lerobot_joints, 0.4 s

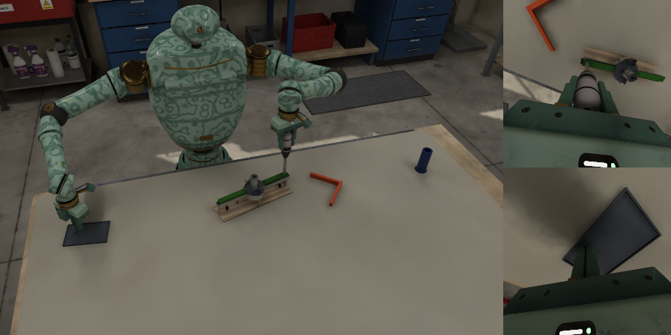R joints 62 75 -67 85 -124 87 -152, 458 -520 16, 0 0 -100, 70 71 0, 2. L joints 95 55 -71 119 140 -131 -55, 447 245 217, 1 0 -100, 25 -97 0, 36. Torso joints 250. Base. Camera 1556 -194 1159, -72 20 -66, 27 96 0
{"right_j1.pos": 62.1, "right_j2.pos": 75.0, "right_j3.pos": -67.3, "right_j4.pos": 85.3, "right_j5.pos": -123.9, "right_j6.pos": 87.4, "right_j7.pos": -151.7, "right_grip.pos": 2, "left_j1.pos": 95.0, "left_j2.pos": 54.8, "left_j3.pos": -70.8, "left_j4.pos": 118.6, "left_j5.pos": 140.3, "left_j6.pos": -130.8, "left_j7.pos": -54.7, "left_grip.pos": 33, "t1.pos": 250.0, "forward.pos": 0.0, "left.pos": 0.0, "turn_left.pos": 0.0}

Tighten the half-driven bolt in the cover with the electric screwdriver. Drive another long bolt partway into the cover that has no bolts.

{"right_j1.pos": 62.4, "right_j2.pos": 74.6, "right_j3.pos": -67.3, "right_j4.pos": 86.8, "right_j5.pos": -124.8, "right_j6.pos": 88.1, "right_j7.pos": -150.0, "right_grip.pos": 3, "left_j1.pos": 94.4, "left_j2.pos": 54.9, "left_j3.pos": -70.7, "left_j4.pos": 118.6, "left_j5.pos": 139.9, "left_j6.pos": -130.5, "left_j7.pos": -55.1, "left_grip.pos": 24, "t1.pos": 249.8, "forward.pos": 0.0, "left.pos": 0.0, "turn_left.pos": 0.0}
